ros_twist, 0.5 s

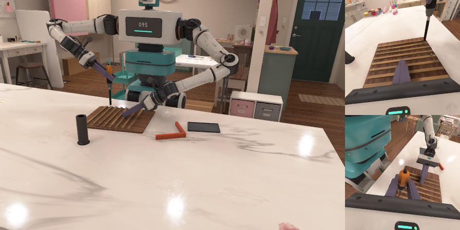R 299 -107 178, -26 74 -62, 94 33 0, 27. L 398 12 31, 13 -84 -53, -99 -15 0, 0. Base. Camera 1454 561 495, -89 -26 -37, -30 95 4

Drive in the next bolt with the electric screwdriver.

right_twist: {linear: {x: 0.001, y: 0.000, z: -0.009}, angular: {x: 0.00, y: 0.00, z: 0.00}}
right_gripper: {position: 0.000}
left_twist: {linear: {x: 0.000, y: 0.000, z: 0.000}, angular: {x: 0.00, y: 0.00, z: 0.00}}
left_gripper: {position: 0.000}
cmd_vel: {linear: {x: 0.000, y: 0.000}, angular: {z: 0.000}}
